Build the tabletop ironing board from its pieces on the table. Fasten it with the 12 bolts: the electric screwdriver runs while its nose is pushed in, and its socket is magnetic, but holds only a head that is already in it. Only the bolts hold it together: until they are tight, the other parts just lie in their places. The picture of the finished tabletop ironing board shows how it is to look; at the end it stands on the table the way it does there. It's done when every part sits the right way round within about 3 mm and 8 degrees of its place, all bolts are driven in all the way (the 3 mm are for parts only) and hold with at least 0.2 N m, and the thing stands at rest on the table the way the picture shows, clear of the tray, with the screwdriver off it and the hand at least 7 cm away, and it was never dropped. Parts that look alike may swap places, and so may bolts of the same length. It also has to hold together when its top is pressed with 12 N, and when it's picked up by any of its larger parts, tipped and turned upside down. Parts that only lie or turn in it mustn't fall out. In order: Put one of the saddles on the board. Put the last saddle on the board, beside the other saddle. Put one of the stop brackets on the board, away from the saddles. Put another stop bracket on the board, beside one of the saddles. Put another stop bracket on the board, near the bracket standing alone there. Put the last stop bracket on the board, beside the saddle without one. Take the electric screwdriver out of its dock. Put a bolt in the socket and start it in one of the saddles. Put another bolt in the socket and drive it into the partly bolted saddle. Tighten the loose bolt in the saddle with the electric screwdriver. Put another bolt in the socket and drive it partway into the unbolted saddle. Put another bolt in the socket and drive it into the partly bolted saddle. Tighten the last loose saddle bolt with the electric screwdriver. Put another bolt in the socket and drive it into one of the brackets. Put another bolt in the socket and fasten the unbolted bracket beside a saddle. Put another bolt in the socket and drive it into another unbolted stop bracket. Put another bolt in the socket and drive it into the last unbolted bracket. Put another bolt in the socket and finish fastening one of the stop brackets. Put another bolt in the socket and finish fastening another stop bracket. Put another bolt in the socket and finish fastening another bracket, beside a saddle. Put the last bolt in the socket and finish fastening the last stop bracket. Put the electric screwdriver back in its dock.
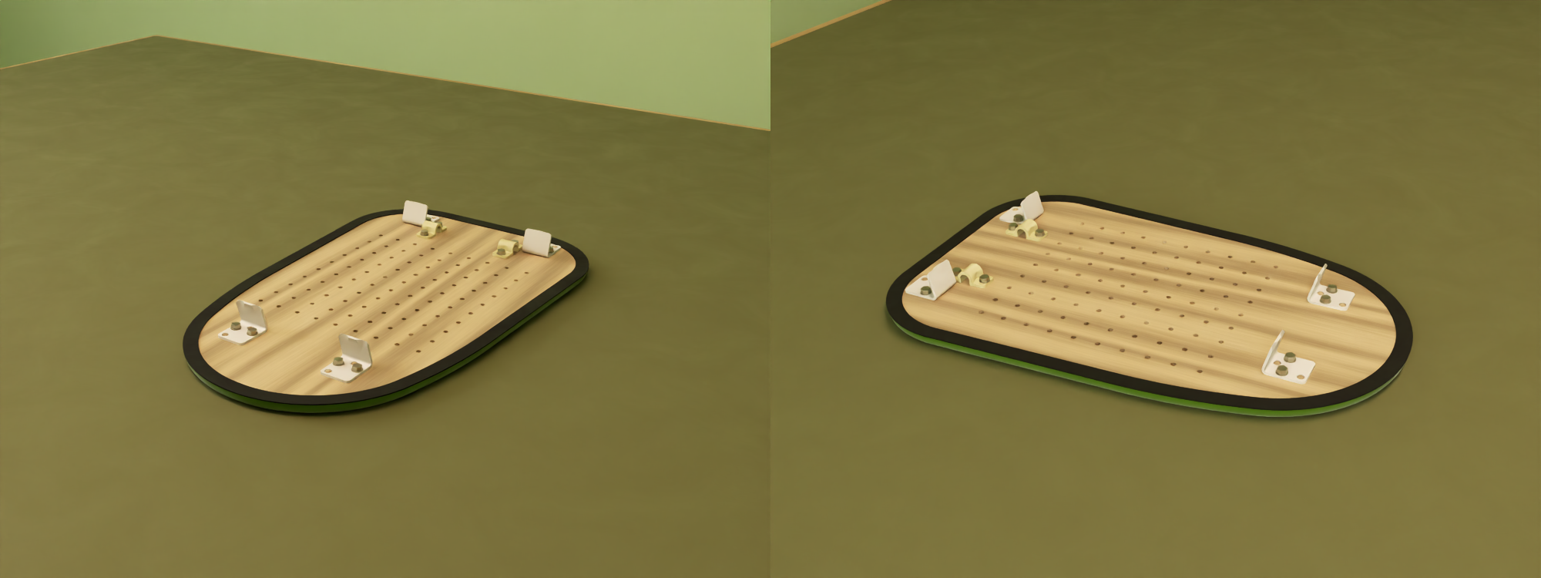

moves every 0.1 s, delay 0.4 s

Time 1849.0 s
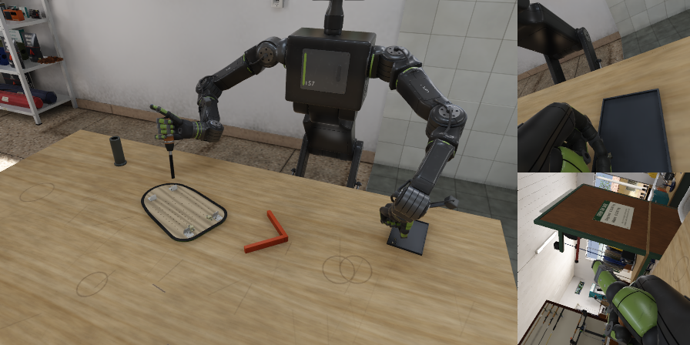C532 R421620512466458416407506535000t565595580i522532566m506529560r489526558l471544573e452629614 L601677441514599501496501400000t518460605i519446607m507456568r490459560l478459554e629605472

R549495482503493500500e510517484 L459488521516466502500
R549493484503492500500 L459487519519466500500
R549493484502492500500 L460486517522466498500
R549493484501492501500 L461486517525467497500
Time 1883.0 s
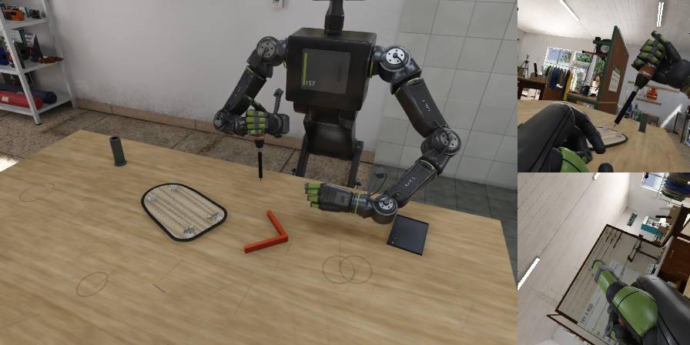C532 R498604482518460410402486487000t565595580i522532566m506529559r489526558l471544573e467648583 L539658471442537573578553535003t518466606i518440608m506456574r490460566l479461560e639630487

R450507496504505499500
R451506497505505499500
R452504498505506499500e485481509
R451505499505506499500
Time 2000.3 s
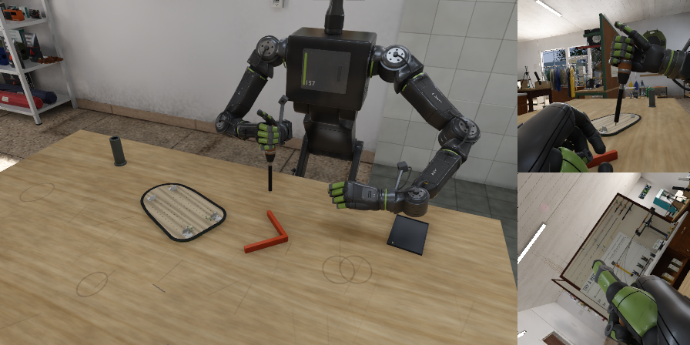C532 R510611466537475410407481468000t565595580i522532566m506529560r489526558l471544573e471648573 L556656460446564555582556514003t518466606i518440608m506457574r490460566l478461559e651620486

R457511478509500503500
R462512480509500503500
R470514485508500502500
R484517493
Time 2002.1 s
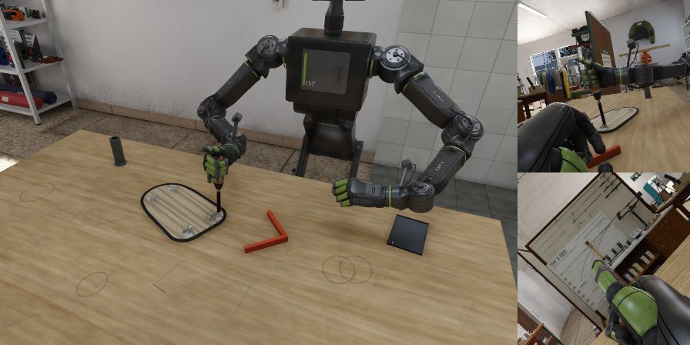C532 R478628450538499408409484462000t565595580i522532566m506529560r489526558l471544573e457637574 L557656459448568551582556509003t518466606i518440608m506457574r490460566l478461559e652619485

hold
hold
hold
hold
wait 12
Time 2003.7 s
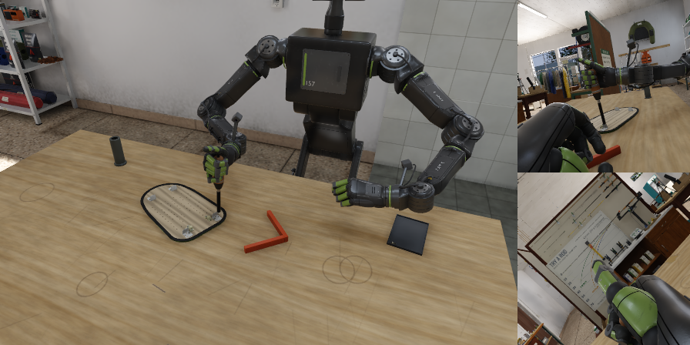C532 R478628450538499408409484462000t565595580i522532566m506529560r489526558l471544573e457637574 L557656459448568551582556509003t518466606i518440608m506457574r490460566l478461559e652619485

hold
hold
hold
hold
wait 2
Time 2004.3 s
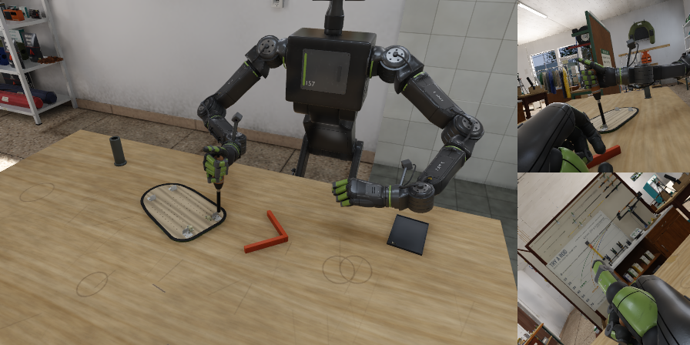C532 R478628450538499408409484462000t565595580i522532566m506529560r489526558l471544573e457637574 L557656459448568551582556509003t518466606i518440608m506457574r490460566l478461559e652619485

hold
hold
hold
hold
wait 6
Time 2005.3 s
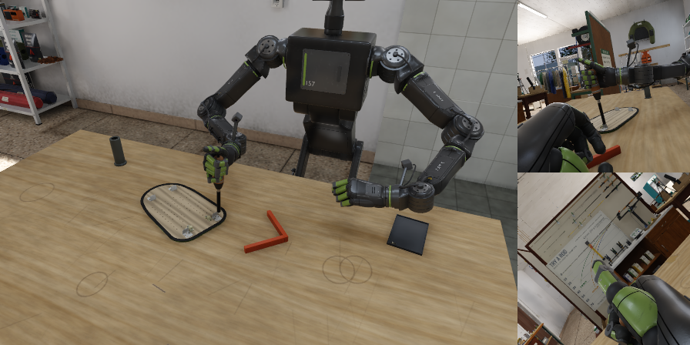C532 R478628450538499408409484462000t565595580i522532566m506529560r489526558l471544573e457637574 L557656459448568551582556509003t518466606i518440608m506457574r490460566l478461559e652619485

hold
hold
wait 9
R499500500
R499502499
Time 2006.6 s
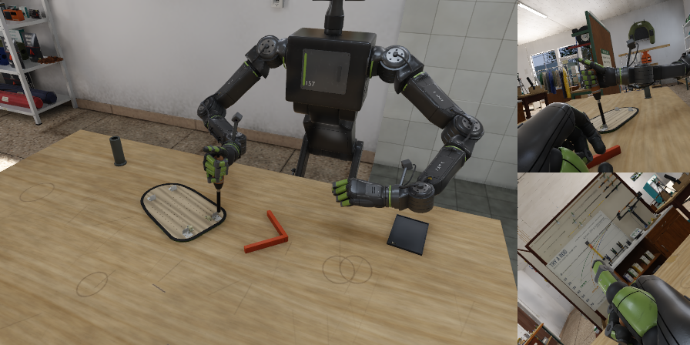C532 R478628450538499408409484462000t565595580i522532566m506529560r489526558l471544573e457637574 L557656459448568551582556509003t518466606i518440608m506457574r490460566l478461559e652619485

R499505500
R499505501
R500502502
hold
hold
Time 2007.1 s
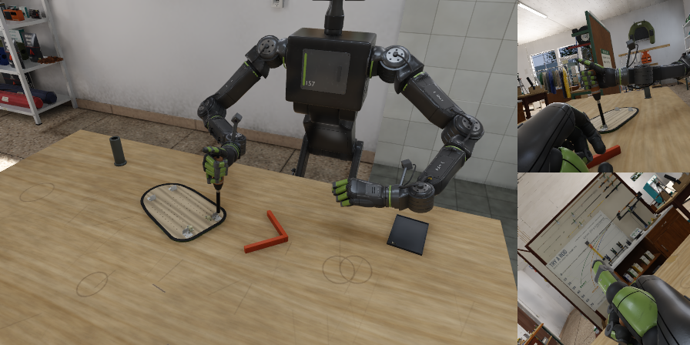C532 R477629450538499408409484463000t565595580i522532566m506529560r489526558l471544573e458638574 L557656459448568551582556509003t518466606i518440608m506457574r490460566l478461559e652619485

hold
hold
hold
hold
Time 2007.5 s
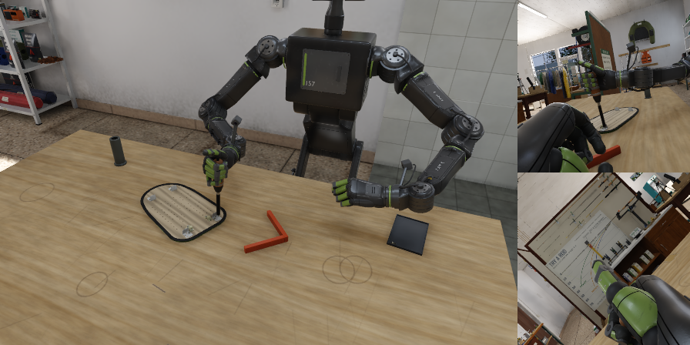C532 R477630450538499408409484463000t565595580i522532566m506529560r489526558l471544573e458638574 L557656459448568551582556509003t518466606i518440608m506457574r490460566l478461559e652619485

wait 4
R500499501
R499501501
R499504502
hold
hold
R499502501
hold
hold
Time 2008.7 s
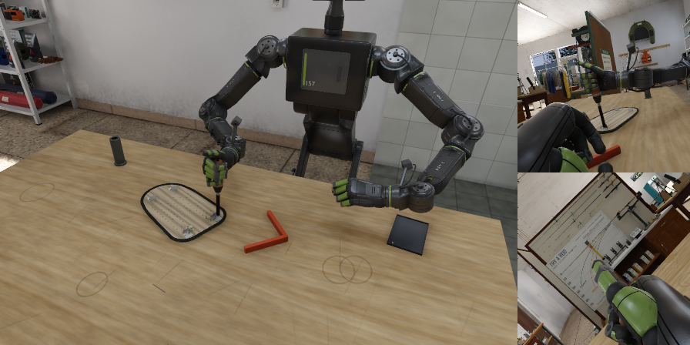C532 R477631450538499408409484462000t565595580i522532566m506529560r489526558l471544573e458639574 L557656459448568551582556509003t518466606i518440608m506457574r490460566l478461559e652619485

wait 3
R500501501
R500498501
R500496501
R500493501
R501493501
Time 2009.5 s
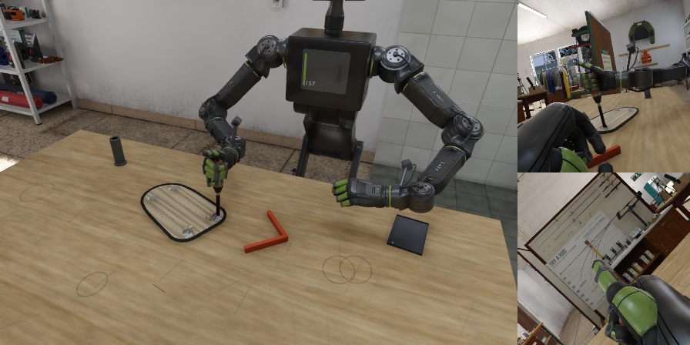C532 R477631450538500408409484462000t565595580i522532566m506529560r489526558l471544573e458638574 L557656459448568551582556509003t518466606i518440608m506457574r490460566l478461559e652619485

R501494501
hold
hold
hold
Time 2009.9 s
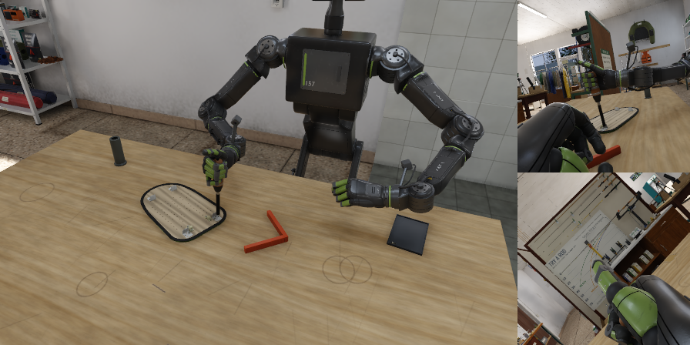C532 R477630450538499408409484463000t565595580i522532566m506529560r489526558l471544573e458638574 L557656459448568551582556509003t518466606i518440608m506457574r490460566l478461559e652619485

hold
hold
hold
hold
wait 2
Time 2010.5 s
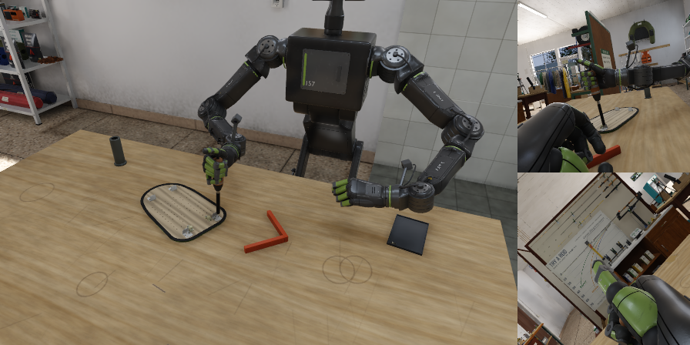C532 R477629450538499408409484463000t565595580i522532566m506529560r489526558l471544573e458638574 L557656459448568551582556509003t518466606i518440608m506457574r490460566l478461559e652619485

hold
hold
hold
hold
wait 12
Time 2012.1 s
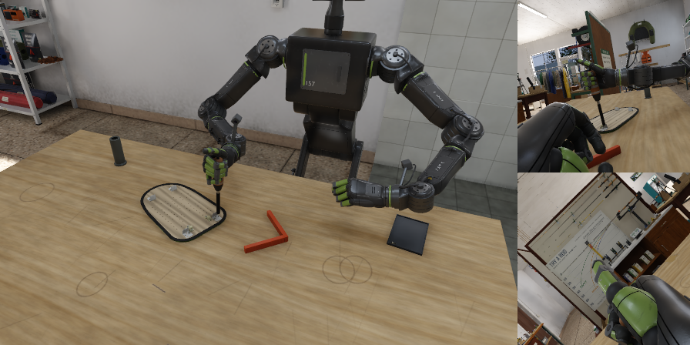C532 R477629450538499408409484462000t565595580i522532566m506529560r489526558l471544573e458638574 L557656459448568551582556509003t518466606i518440608m506457574r490460566l478461559e652619485

hold
hold
hold
hold
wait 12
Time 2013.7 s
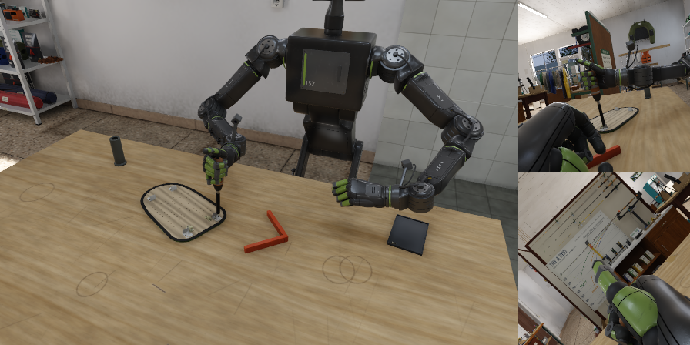C532 R477629450538499408409484463000t565595580i522532566m506529560r489526558l471544573e458638574 L557656459448568551582556509003t518466606i518440608m506457574r490460566l478461559e652619485

hold
hold
hold
hold
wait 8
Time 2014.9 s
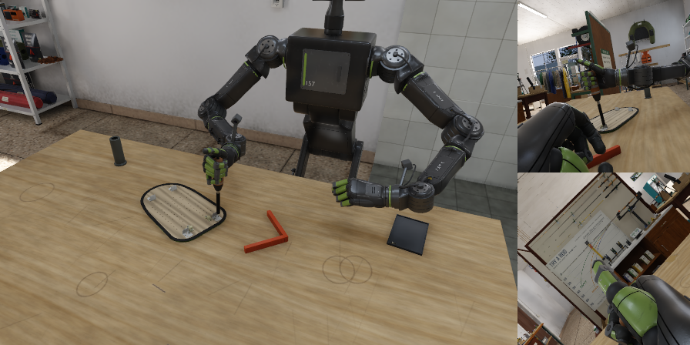C532 R477629450538499408409484462000t565595580i522532566m506529560r489526558l471544573e458638574 L557656459448568551582556509003t518466606i518440608m506457574r490460566l478461559e652619485

hold
hold
hold
hold
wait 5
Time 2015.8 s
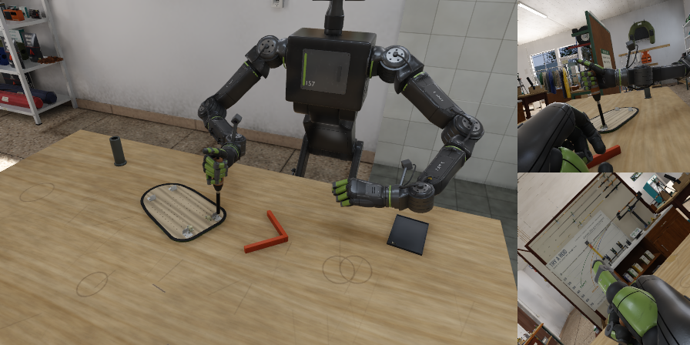C532 R477629450538499408409484462000t565595580i522532566m506529560r489526558l471544573e458638574 L557656459448568551582556509003t518466606i518440608m506457574r490460566l478461559e652619485

hold
hold
R500499501
R500501502
R499503502
R499503502
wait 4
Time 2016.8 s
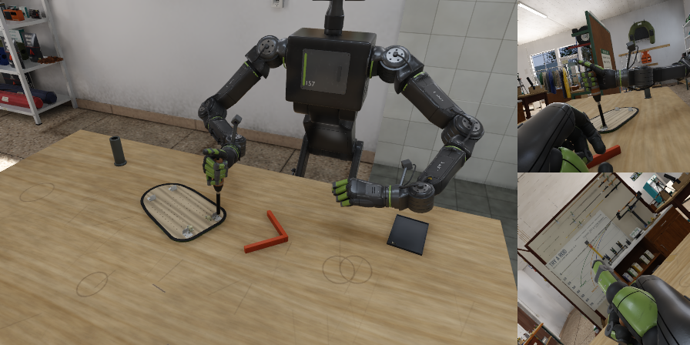C532 R477630450538499408409484462000t565595580i522532566m506529560r489526558l471544573e458638574 L557656459448568551582556509003t518466606i518440608m506457574r490460566l478461559e652619485

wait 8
R500500501
R500503501
R501504502
hold
R500499501
hold
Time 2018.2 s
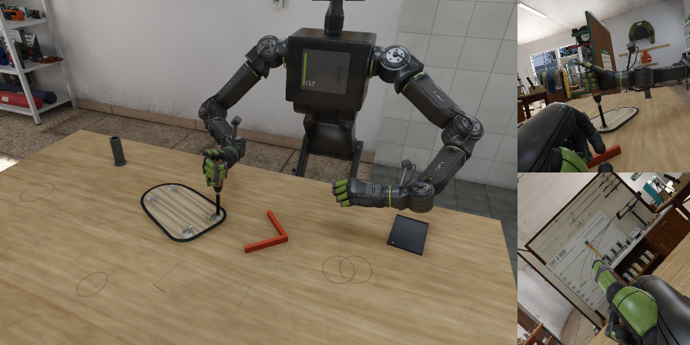C532 R477631450538499408409484462000t565595580i522532566m506529560r489526558l471544573e458639574 L557656459448568551582556509003t518466606i518440608m506457574r490460566l478461559e652619485

hold
hold
hold
hold
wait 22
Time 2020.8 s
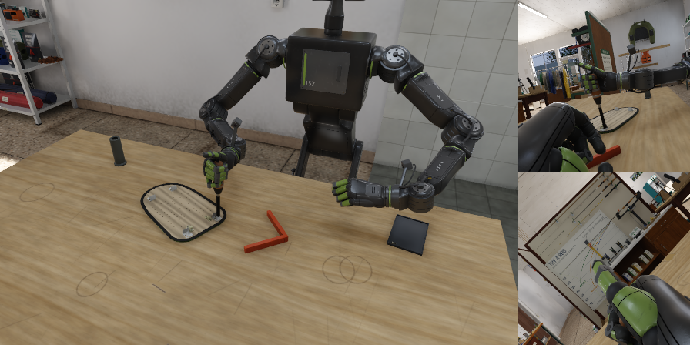C532 R477632450538499408409484462000t565595580i522532566m506529560r489526558l471544573e459639575 L557656459448568551582556509003t518466606i518440608m506457574r490460566l478461559e652619485

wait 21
R500500501 L503500499499501498500
R499502502 L509502494497502496500
R499504502499500499500 L518505488494503493500t500501500i500499500
R499507503 L526509481491504489500
R499508503499500499500 L530510476489505487500t500502500i500498500
R498508502 L532510475488505486500
R498509502498500498500 L532510476487506485500t500502500i500498500
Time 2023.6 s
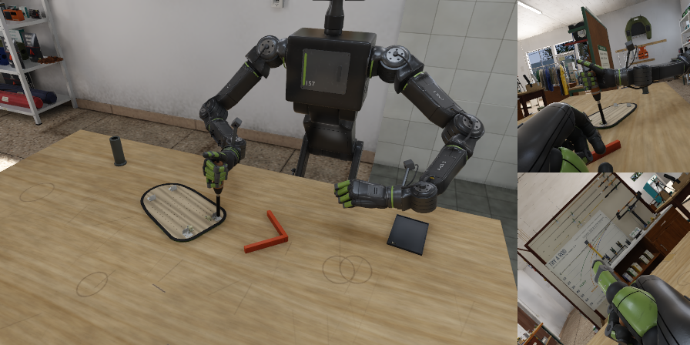C532 R477633450538499408409484463000t565595580i522532566m506529560r489526558l471544573e459640575 L562657456453573550585552505003t518466606i518440608m506457575r490460566l478461559e651617484

R498511503 L533511476487506485500
R499513503498500498500 L533511476487506485500t500502500i499498500
R499514503 L534511475488506485500
R498515503497500497500 L532511475488506486500
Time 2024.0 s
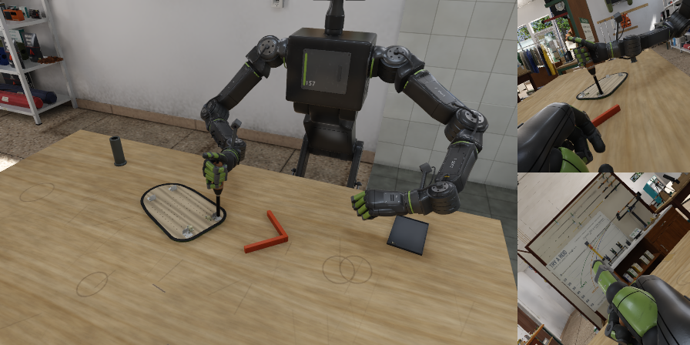C532 R477633451538498407409484463000t565595580i522532566m506529560r490526558l472544573e460640575 L576663445472588538594534490006t518468606i518438608m506457575r490460566l478461559e650612481

L529513477489505487500
L520515483492503490500
L508516492496502494500
R498514502498500497500 L501513498
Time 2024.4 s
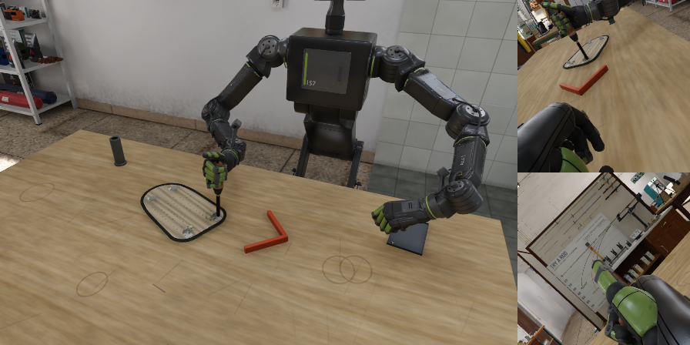C532 R477633451538497407409483463000t565595580i522532566m506529560r490526558l472544573e460641576 L592668433494597522597511477009t518470606i518436608m506457575r490460566l478461559e647607478

hold
hold
R499514502 L498499500
hold
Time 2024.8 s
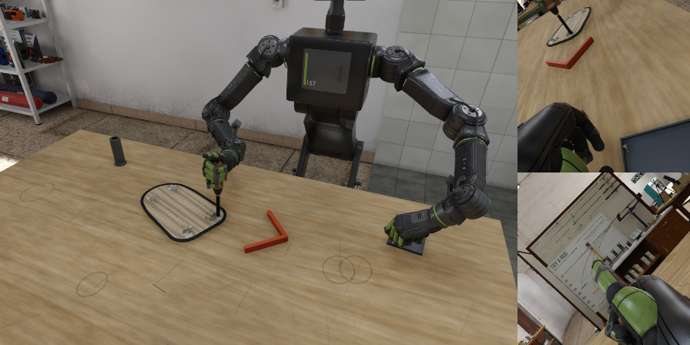C532 R476633451538498408409483463000t565595580i522532566m506529560r490526558l472544573e460641576 L598675428504599514596500474009t518470606i518436608m506457575r490460566l478461559e644608477

hold
R498513502498500498500
R499513502
hold
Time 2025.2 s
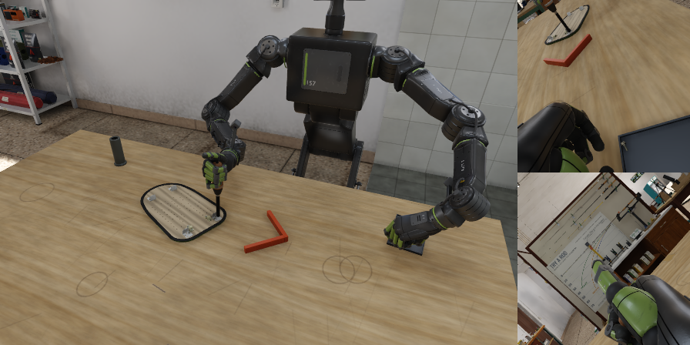C532 R476634451538497408409484463000t565595580i522532566m506529560r490526558l472544573e460641576 L598675428504599514596500474009t518470606i518436608m506457575r490460566l478461559e644608477

hold
hold
hold
hold
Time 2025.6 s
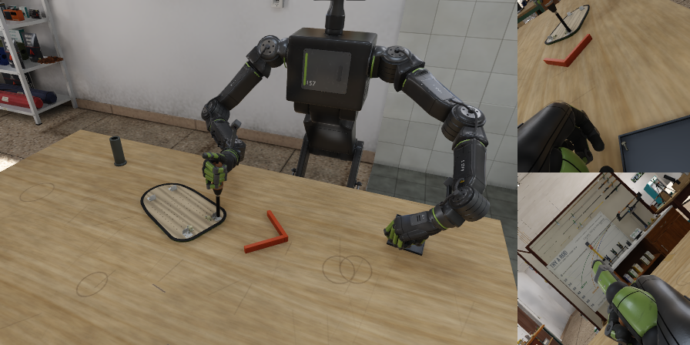C532 R477634451538498408409483463000t565595580i522532566m506529560r490526558l472544573e460641576 L598675428504599514596500474009t518470606i518436608m506457575r490460566l478461559e644608477

R499512502
hold
hold
hold
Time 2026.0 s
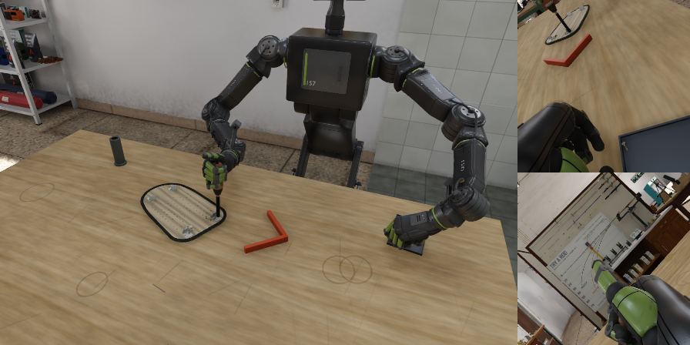C532 R476634451538498408409483463000t565595580i522532566m506529560r490526558l472544573e460641576 L597675428504599514596500474009t518470606i518436608m506457575r490460566l478461559e644608477

hold
hold
hold
hold
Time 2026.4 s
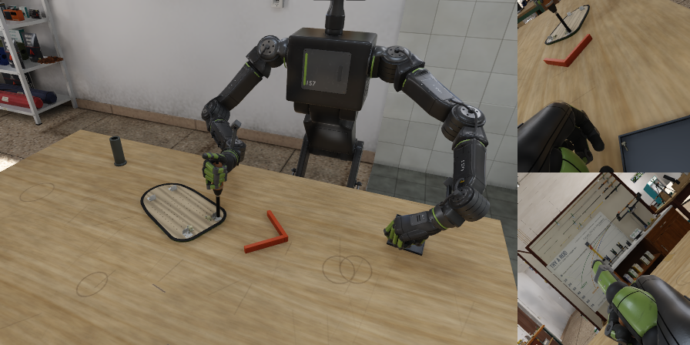C532 R476634451538498408409483463000t565595580i522532566m506529560r490526558l472544573e460641576 L597675428504599514596500474009t518470606i518436608m506457575r490460566l478461559e644608477

hold
hold
hold
R500508501499500498500
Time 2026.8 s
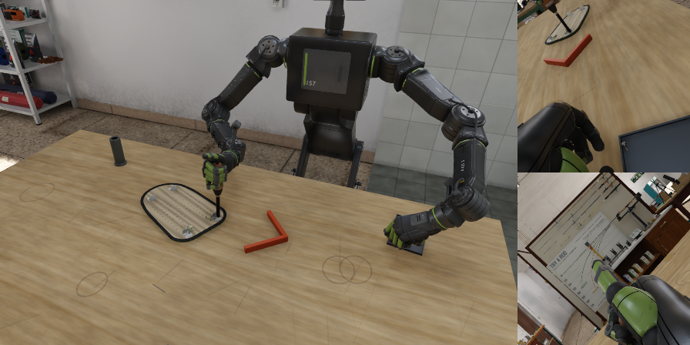C532 R476634451538498407409483463000t565595580i522532566m506529560r490526558l472544573e460641576 L597675428504599514596500474009t518470606i518436608m506457575r490460566l478461559e644608477

R501503499501500499500
R501498499501501500500
R501496500
R501497502499500499500
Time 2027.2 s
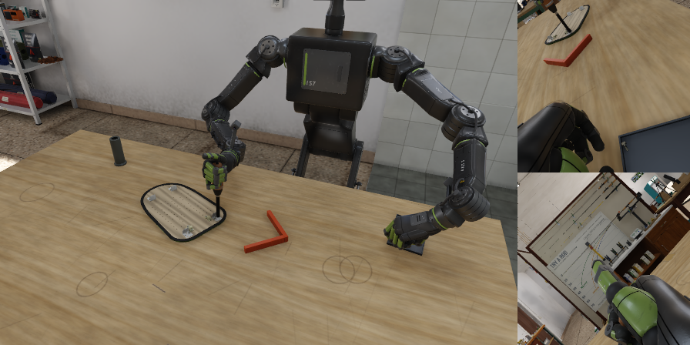C532 R477634451538498408409484462000t565595580i522532566m506529560r490526558l472544573e460641576 L597675428504599514596500474009t518470606i518436608m506457575r490460566l478461559e644608477

hold
R499504504498500499500
R497514506495500497500
R497518506495500497500
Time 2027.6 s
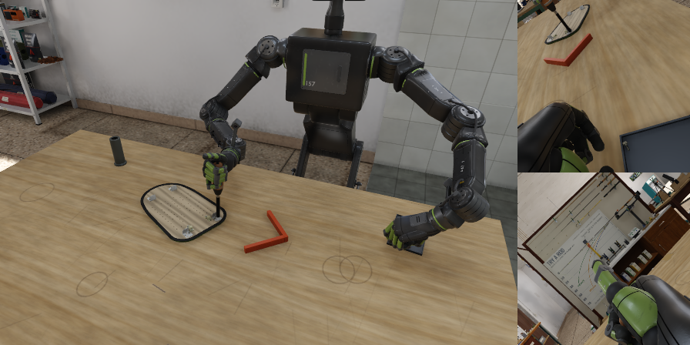C532 R477633450538500407409484463000t565595580i522532566m506529560r490526558l471544573e459640575 L597675428504599514596500474009t518470606i518436608m506457575r490460566l478461559e644608477

R498515503
R499514500500500498500
R499513499
R499509499500500498500
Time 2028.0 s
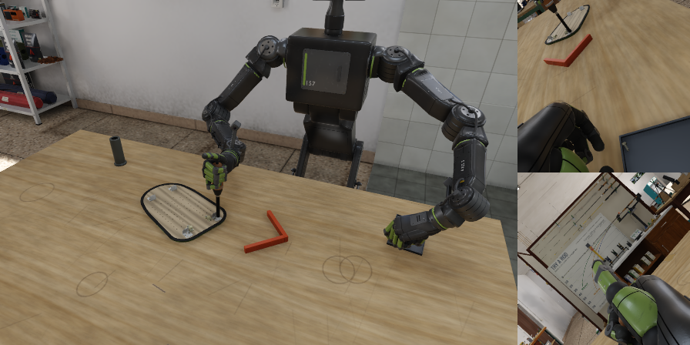C532 R476634452538495408409483463000t565595580i522532566m506529559r490526558l472543573e461642576 L598675428504599514596500474009t518470606i518436608m506457575r490460566l478461559e644608477

R500504499501501499500
R500500499500501499500
R501496500499500499500
R502495502500500500500
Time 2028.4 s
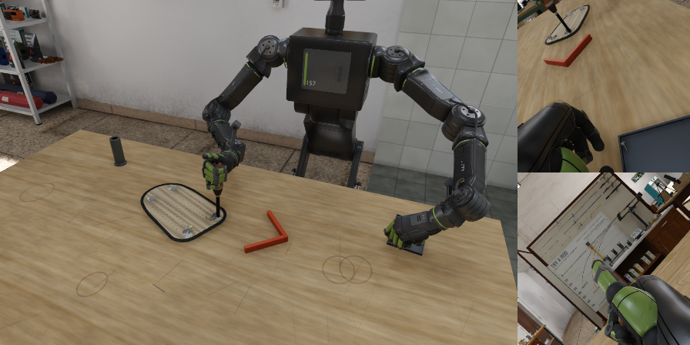C532 R477634451538499408409484462000t565595580i522532566m506529560r490526558l472544573e460641576 L598675428504599514596500474009t518470606i518436608m506457575r490460566l478461559e644608477

R501497502
R500498502499500500500
hold
hold
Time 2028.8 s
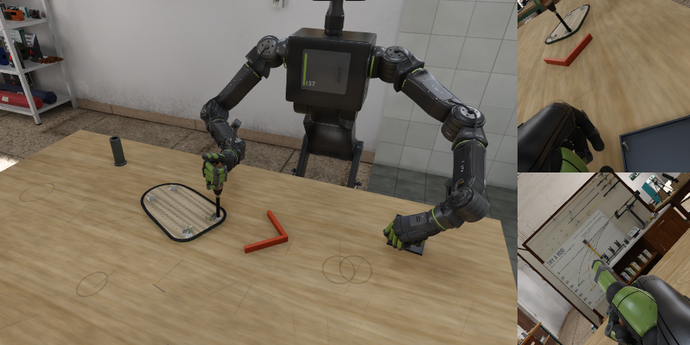C532 R477633450538501407409485463000t565595580i522532566m506529560r490526558l471544574e459640575 L597675428504599514596500474009t518470606i518436608m506457575r490460566l478461559e644608477

hold
hold
hold
hold
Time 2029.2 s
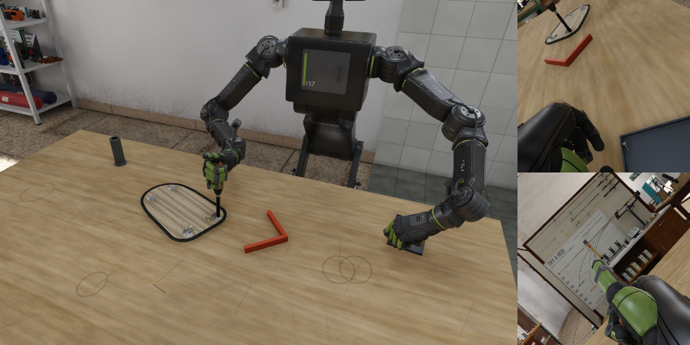C532 R477633450538500407409484463000t565595580i522532566m506529560r489526558l471544573e460640575 L597675428504599514596500474009t518470606i518436608m506457575r490460566l478461559e645608477

hold
hold
hold
hold
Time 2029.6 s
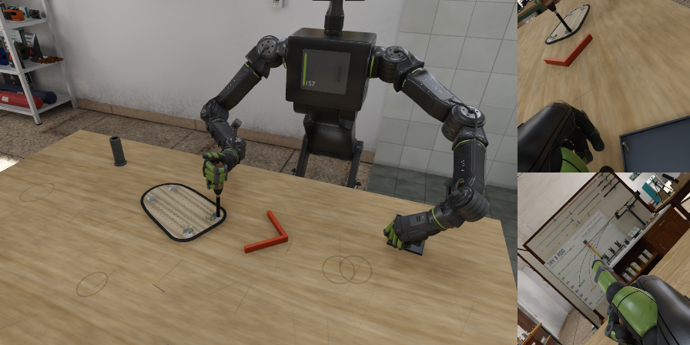C532 R477633450538500407409484463000t565595580i522532566m506529560r489526558l471544573e460640575 L597675428504599514596500474009t518470606i518436608m506457575r490460566l478461559e645608477

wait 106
R503499500500500502500 L500502503
R509500500500500505500 L500508507
R514501500500499508500 L500513509500501500500
R516502500500499509500 L500514505
R515503500500499509500 L500511502
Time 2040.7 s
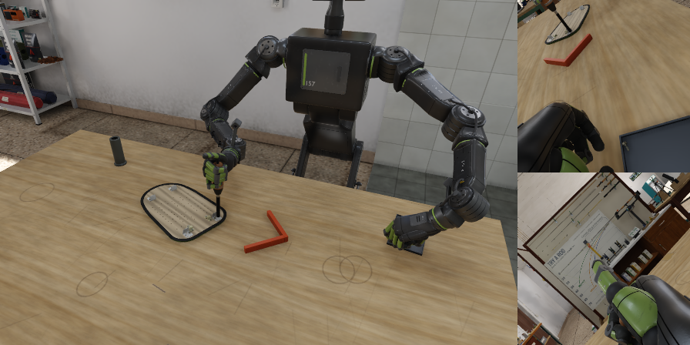C532 R477633450538500407409484463000t565595580i522532566m506529560r489526558l471544573e460640575 L597675428504599514596500474009t518470606i518436608m506457575r490460566l478461559e645608477

R516503500500499509500 L501507501
R516504500500500509500 L501503502
R516504500500500510500 L500500505
R513503501500499509500 L500500507t500501501
